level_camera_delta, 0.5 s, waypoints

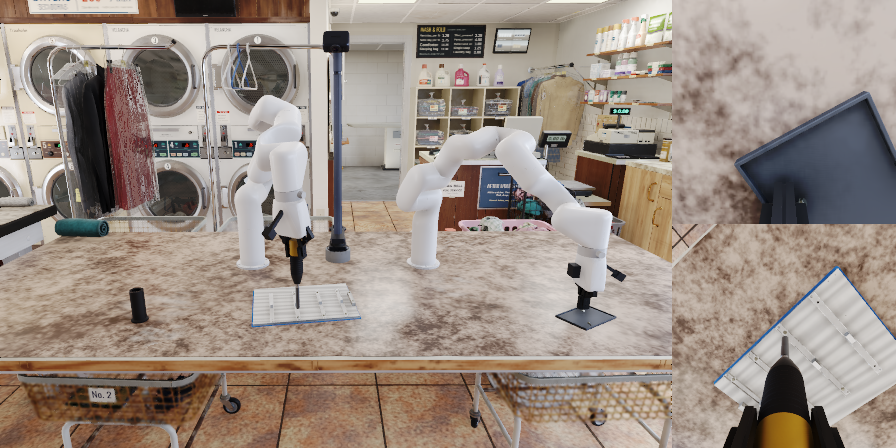R -113 408 1196, 8 99 9, -82 1 58, 36. L 745 595 1254, 0 100 0, 0 0 -100, 0. Camera 627, 0 27 96, 100 0 0

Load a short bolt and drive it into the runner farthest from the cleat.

R500499500500500500465 L487478500500500500500
